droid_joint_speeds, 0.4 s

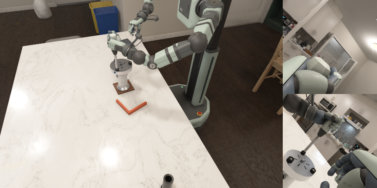R joints 140 -4 34 123 4 42 -7, 482 72 1040, 31 34 -89, 80 41 44, 6, tips 15 26 90, 15 53 92, 5 36 62, -8 34 55. L joints 84 52 67 75 -46 -22 8, 633 193 1140, 6 -98 19, -98 -10 -18, 0, tips 31 -53 87, 17 -31 65, 5 -27 62, -7 -23 59. Torso joints 762. Base. Camera 745 1123 1613, -20 -68 -70, -96 29 -1

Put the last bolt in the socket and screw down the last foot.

[0.00, 0.00, 0.00, 0.00, 0.00, 0.00, 0.00, 0.93, 0.000, 0.000, 0.000, 0.000, 0.000, 0.000, 0.000, 0.000, 0.000, 0.000, 0.000, 0.000, -0.02, 0.00, 0.00, -0.01, -0.02, -0.01, 0.00, 1.00, 0.000, 0.000, 0.000, 0.000, 0.000, 0.000, 0.000, 0.000, 0.000, 0.002, -0.003, 0.000, 0.000, 0.000, 0.000, 0.000]
